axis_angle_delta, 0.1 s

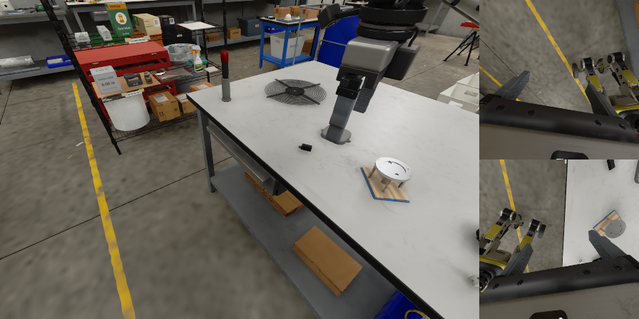R 380 -260 1043, 0 0 -100, 59 -80 0, 110. L 316 336 1005, 0 0 -100, -40 -92 0, 110. Base. Head -12 42. Camera 122 -17 1223, 73 -16 -67, -21 -98 0

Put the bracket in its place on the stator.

right position: -0.6 -0.8 0.0; rotation: 0.00 0.00 -1.00 1.0
left position: 0.7 -0.7 0.0; rotation: 0.00 0.00 -1.00 1.0
base: -0.8 0.0 4.1
